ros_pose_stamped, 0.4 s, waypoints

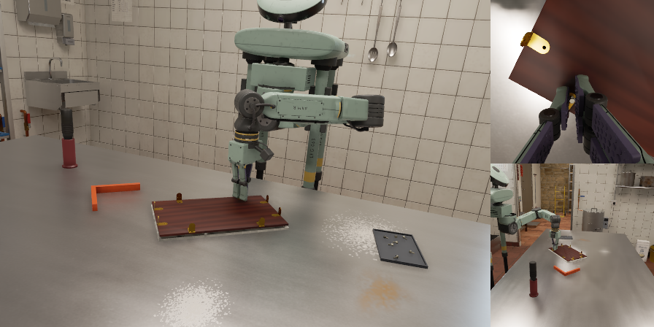R 604 31 38, 0 0 -100, 94 -33 0, 6. Base. Camera 1493 331 403, -91 -30 -29, -34 94 8
pose: {position: {x: 0.6044, y: 0.0312, z: 0.0379}, orientation: {x: -0.816, y: -0.579, z: 0.001, w: 0.002}}
gripper: {position: 0.0059}
base: {forward: 0.0000, left: 0.0000, turn_left: 0.000}

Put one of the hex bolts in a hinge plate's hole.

pose: {position: {x: 0.6025, y: 0.0305, z: 0.0359}, orientation: {x: -0.817, y: -0.576, z: 0.001, w: 0.016}}
gripper: {position: 0.0000}
base: {forward: 0.0000, left: 0.0001, turn_left: 0.000}
